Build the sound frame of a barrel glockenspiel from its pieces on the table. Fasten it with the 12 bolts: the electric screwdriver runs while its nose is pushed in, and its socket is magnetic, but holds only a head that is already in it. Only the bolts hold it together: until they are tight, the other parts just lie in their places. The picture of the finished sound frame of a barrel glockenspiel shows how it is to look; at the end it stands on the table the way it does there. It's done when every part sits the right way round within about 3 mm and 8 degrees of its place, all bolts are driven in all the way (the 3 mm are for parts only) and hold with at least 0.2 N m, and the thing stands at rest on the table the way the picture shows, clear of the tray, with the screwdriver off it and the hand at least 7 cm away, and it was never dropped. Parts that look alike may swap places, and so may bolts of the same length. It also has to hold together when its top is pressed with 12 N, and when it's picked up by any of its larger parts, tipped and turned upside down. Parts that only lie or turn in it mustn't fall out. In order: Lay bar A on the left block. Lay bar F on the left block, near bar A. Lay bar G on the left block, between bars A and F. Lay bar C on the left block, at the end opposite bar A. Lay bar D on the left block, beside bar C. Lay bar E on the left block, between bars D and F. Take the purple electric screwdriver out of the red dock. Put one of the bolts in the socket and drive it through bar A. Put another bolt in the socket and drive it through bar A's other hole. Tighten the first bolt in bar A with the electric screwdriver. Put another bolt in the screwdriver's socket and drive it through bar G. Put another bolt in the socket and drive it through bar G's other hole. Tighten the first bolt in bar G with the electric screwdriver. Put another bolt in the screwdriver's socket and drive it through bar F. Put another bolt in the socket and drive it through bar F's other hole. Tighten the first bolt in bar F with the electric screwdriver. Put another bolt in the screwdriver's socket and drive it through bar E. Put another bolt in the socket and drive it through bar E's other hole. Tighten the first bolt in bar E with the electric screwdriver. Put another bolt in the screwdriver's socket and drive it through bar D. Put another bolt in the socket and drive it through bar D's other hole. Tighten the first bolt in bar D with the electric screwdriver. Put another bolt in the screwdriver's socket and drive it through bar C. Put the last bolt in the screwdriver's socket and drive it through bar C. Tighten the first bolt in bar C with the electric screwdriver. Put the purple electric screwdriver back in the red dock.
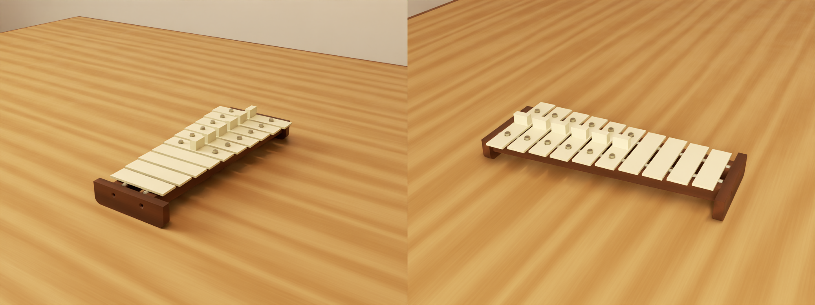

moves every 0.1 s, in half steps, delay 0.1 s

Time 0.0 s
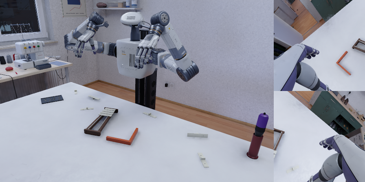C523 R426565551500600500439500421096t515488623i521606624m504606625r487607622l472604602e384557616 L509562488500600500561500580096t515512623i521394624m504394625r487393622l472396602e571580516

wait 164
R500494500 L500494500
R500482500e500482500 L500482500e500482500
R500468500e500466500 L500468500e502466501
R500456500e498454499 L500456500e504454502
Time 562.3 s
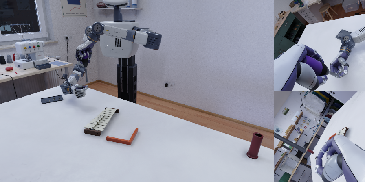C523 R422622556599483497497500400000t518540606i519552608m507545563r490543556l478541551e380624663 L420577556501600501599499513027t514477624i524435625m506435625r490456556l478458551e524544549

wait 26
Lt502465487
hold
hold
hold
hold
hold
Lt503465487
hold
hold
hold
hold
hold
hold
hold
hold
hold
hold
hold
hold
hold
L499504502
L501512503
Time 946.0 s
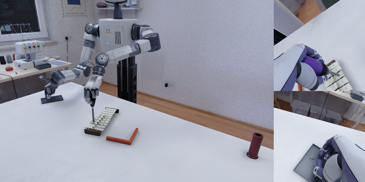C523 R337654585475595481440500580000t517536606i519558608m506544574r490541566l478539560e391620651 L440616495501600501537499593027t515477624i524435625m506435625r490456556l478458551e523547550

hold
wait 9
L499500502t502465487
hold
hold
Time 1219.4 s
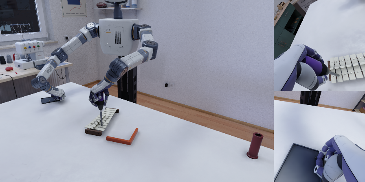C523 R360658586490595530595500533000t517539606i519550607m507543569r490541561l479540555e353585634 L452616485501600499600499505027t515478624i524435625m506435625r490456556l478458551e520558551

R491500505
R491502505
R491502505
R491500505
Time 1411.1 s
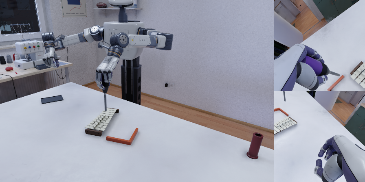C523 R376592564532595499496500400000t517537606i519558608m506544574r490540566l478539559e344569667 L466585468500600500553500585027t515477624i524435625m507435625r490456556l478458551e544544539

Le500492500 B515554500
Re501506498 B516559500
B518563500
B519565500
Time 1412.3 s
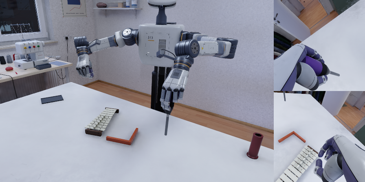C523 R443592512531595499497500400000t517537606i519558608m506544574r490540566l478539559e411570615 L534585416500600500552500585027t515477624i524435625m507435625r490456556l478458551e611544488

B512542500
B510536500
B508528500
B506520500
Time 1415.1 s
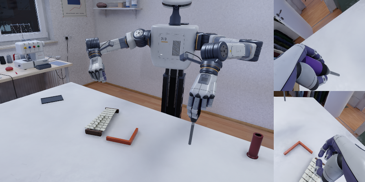C523 R458592500531595499497500400000t517537606i519558608m506544574r490540566l478539559e426570603 L550585404500600500553500585027t515477624i524435625m507435625r490456556l478458551e627544476

L530498511500518500500
L541496516500526500500
L556496522500532500500
L567496527500534500500
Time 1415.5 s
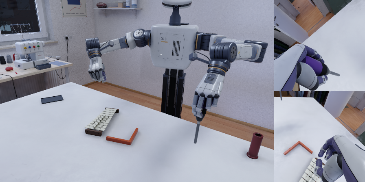C523 R458592500531595499497500400000t517537606i519558608m506544574r490540566l478539559e426570603 L558585407500600500568500574027t515477624i524435625m507435625r490456556l478458551e637546479

L575498528503534499500
L579498528503536499500
L583498530502536501500
L587500531500536500500
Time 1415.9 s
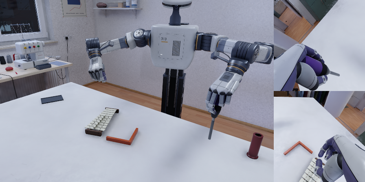C523 R458592500531595499497500400000t517537606i519558608m506544574r490540566l478539559e426570603 L575585414500600500584500554027t515477624i524435625m507435625r490456556l478458551e651549484

L589498530500536500500e556502531
Re500500500 L590498529503536499500
L592498529503536499500e546500529
Re499508497 L591500531503536499500
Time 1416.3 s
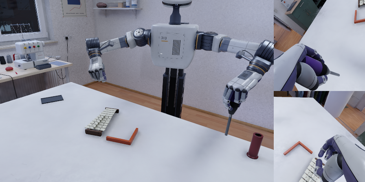C523 R458592501531595499497500400000t517537606i519558608m506544574r490540566l478539559e426571603 L594586420501600500596499529027t515477624i524435625m507435625r490456556l478458551e662550491

L589494530501536498500
L587498531501536498500
L584502532501536498500
L580502531503536499500
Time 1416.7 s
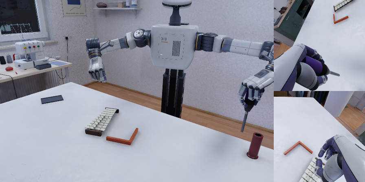C523 R458592501531595499497500400000t517537606i519558608m506544574r490540566l478539559e426570603 L613586427501600499600499503027t515477624i524435625m507435625r490456556l478458551e670549497

L576504527503534499500
L572506525501534498500
L558504521501532498500
L546504516501528498500
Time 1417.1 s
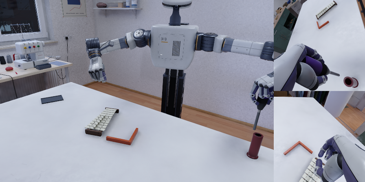C523 R458592500531595499497500400000t517537606i519558608m506544574r490540566l478539559e426570603 L628587432502600499597498478027t515477624i524435625m507435625r490456556l478458551e673550500

L530504511501522498500
L519504506501518498500
L512502503503512499500
L505500502500508500500
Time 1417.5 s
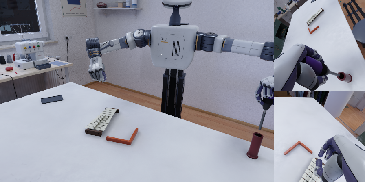C523 R458592500531595499497500400000t517537606i519558608m506544574r490540566l478539559e426570603 L633588434502600499594498465027t515477624i524435625m507435625r490456556l478458551e672550499

L502500501500504500500
L501500503
hold
hold
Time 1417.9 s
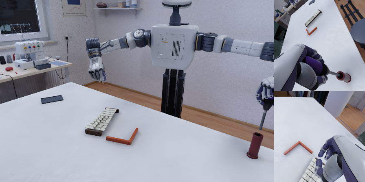C523 R458592500531595499497500400000t517537606i519558608m506544574r490540566l478539559e426570603 L634589434502600499593498463027t515477624i524435625m507435625r490456556l478458551e672550499

L500498500
hold
hold
hold
hold
hold
Li497517494
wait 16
L499506502
L499518502501500498500
L502532501502500496500
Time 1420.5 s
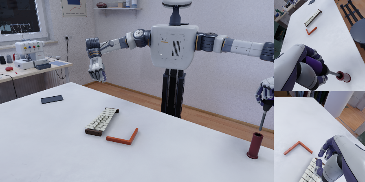C523 R458592501531595499497500400000t517537606i519558608m506544574r490540566l478539559e426570603 L634591434502600499593498463027t515477624i524435625m507435625r490456556l478458551e672551499

L502542501502500496500
L500550500
L497556501501500498500
L498556499
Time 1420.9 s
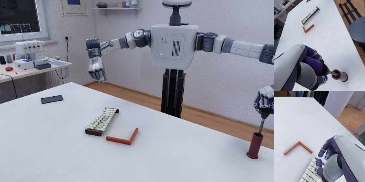C523 R458592500531595499497500400000t517537606i519558608m506544574r490540566l478539559e426570603 L634602434504600501593496463027t515477624i524435625m507435625r490456556l478458551e672554499

L501556498499500497500
L503552499
L502546501e496508498
L501536503
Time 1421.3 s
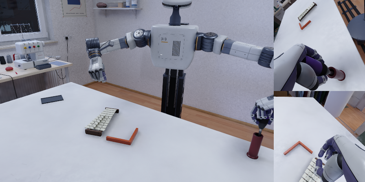C523 R458592500531595499497500400000t517537606i519558608m506544574r490540566l478539559e426570603 L634614434505600500593495463027t515477624i524435625m506435625r490456556l478458551e671557499

L501528503501500498500
L499520502
L499512502
L502506501
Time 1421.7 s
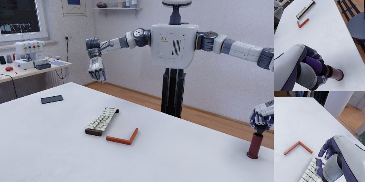C523 R458592500531595499497500400000t517537606i519558608m506544574r490540566l478539559e426569603 L634619434506600501593495463027t515477624i524435625m506435625r490456556l478458551e670559498

hold
L502498501
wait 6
L500500500
L500504500
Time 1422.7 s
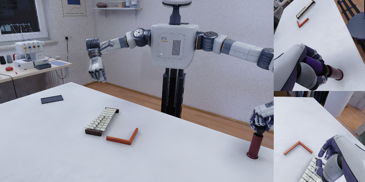C523 R458592500531595499497500400000t517537606i519558608m506544574r490540566l478539559e426569603 L634620434505600501593495463027t515477624i524435625m506435625r490456556l478458551e670559498

L499506502
L499506502
L500506500
L500498500500500500500i497516494
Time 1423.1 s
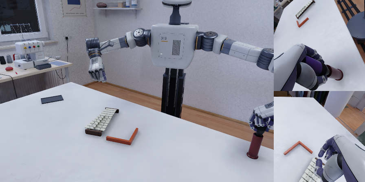C523 R458592501531595499497500400000t517537606i519558608m506544574r490540566l478539559e426569603 L634620434505600500593495463027t515477624i524435625m506435625r490456556l478458551e670559498

hold
hold
Lt504465487
hold
hold
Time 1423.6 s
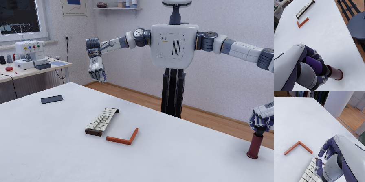C523 R458592501531595499497500400000t517537606i519558608m506544574r490540566l478539559e426569603 L634620434505600500593495463027t515477624i523435625m506435625r490456556l478458551e670559498

hold
Lt503465487
L500500500t502469490i498514496m500511496
Lt501487497i499506498m500505498
L500500500501500498500t500501500i500499500m500499500
Lt500503500i500497500m500497500
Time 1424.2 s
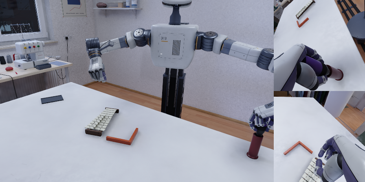C523 R458592501531595499497500400000t517537606i519558608m506544574r490540566l478539559e426569603 L634620434506600501593495463029t515479624i523434625m506434626r490456556l478458551e670559498

Lt500504500i500495500m500495500
Lt500511500i500485500m500484500r500502503l500501503
Lt500518500i500481500m500480500r500501505
Li500485500m500485500r500503508l501502506
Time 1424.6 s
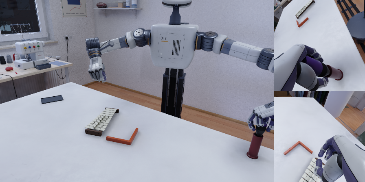C523 R458592501531595499497500400000t517537606i519558608m506544574r490540566l478539559e426569603 L634620434506600501593495463054t515489624i523421626m506420626r490458559l478459553e670559498

Lt500505500r500501506l500501503
Lt500498500r500501506
Lt500496500r500500507l500500502
Lt500497500r500501507
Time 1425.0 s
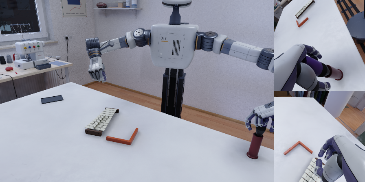C523 R458592501531595499497500400000t517537606i519558608m506544574r490540566l478539559e426569603 L634620434506600501593495463066t515494624i523414626m506414626r490460566l478460556e670559498

hold
Lr500500503l500500502
Lt500501500m500499500r500499501
L502494501t500501500r500499499
L501482503t500502500i500498500m500497500r500499497
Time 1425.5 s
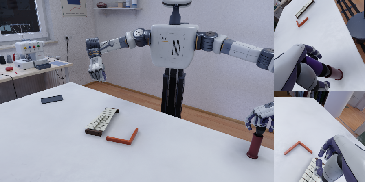C523 R458592501531595499497500400000t517537606i519558608m506544574r490540566l478539559e426569603 L634620434506600501593495463065t515493624i523414625m506413626r490459571l478460559e670559498

L500464500t500502500r500499496
L500450500t500503500i500496500m500497500r500500498
L497440501t500503500m500497500r500500498
L499434502t500503500i500497500
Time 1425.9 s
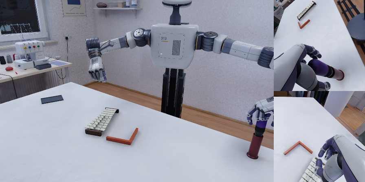C523 R458592501531595499497500400000t517537606i519558608m506544574r490540566l478539559e426569603 L634610434506600501593495463071t515496624i523410626m507410626r490459568l478460559e671556499

L502432501t500504500i500497500m500497500r500501498
L504432502i500497500m500497500
L502440501t500503500i500497500
L500446500
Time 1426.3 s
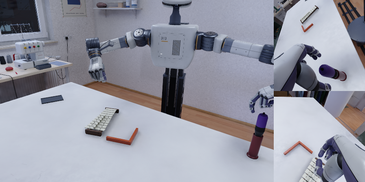C523 R458592501531595499497500400000t517537606i519558608m506544574r490540566l478539559e426569603 L634596434506600500593495463078t515500624i523407626m507406626r490460566l478460559e672553499

L498458499
L498466499
L498476499e497486497
Re500500500 L500484500
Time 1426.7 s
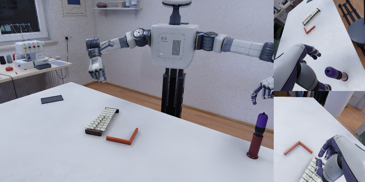C523 R458592500531595499497500400000t517537606i519558608m506544574r490540566l478539559e426569603 L634588434506600501593495463080t515501624i523406626m507406626r490460566l478460559e671550498

L500492500e498494499
Re501506498
Le500494500
Re499510497 L500502500
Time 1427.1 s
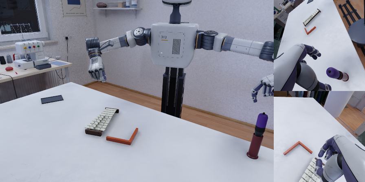C523 R458592501532595499497500400000t517537606i519558608m506544574r490540566l478539559e427569603 L634587434506600501593495463080t515501624i523406626m507406626r490460566l478460559e671551498

Le502492501
hold
hold
hold
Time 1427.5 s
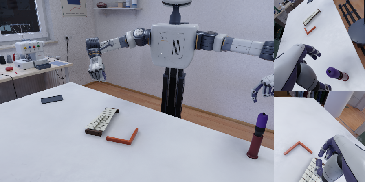C523 R458592501531595499497500400000t517537606i519558608m506544574r490540566l478539559e426569603 L634587434506600501593495463080t515501624i523406626m507406626r490460566l478460559e671549498

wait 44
Rt500495500i499505500
Rt499483501i497517500
Rt497479507i496526510
Rt498480514i497524516
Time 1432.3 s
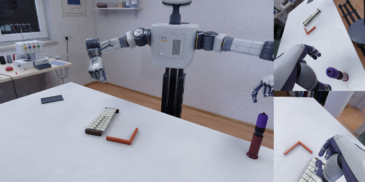C523 R458592501531595499497500400013t517527607i517568608m506544574r490540566l478539559e426569603 L634587434506600501593495463080t515501624i523406626m507406626r490460566l478460559e671550498

Rt499481515i499514513
hold
Ri500502502
hold
